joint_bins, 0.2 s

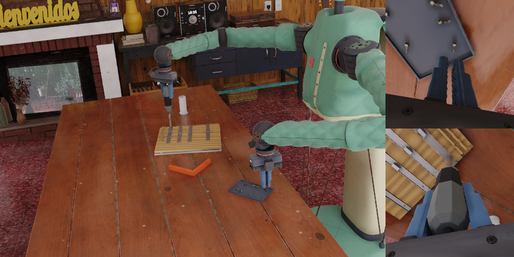R joints 82 57 -81 102 86 -93 0, 782 -348 958, 0 0 -100, 71 -71 0, 34. L joints 74 77 -96 131 -107 77 -31, 526 376 803, 0 0 -100, -100 -3 0, 8. Torso joints 637. Camera 1000 1741 1659, -14 -91 -39, -98 19 -8

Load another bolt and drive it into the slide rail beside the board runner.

128 128 128 128 128 128 128 0 128 128 128 128 128 128 128 20 128
